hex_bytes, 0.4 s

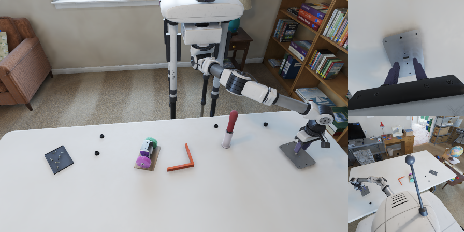R 609 795 604, 0 100 0, -95 0 -32, 36. Base. Camera 851, -1 69 73, 100 1 0

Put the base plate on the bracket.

7F47FD826800800800AC3800800800
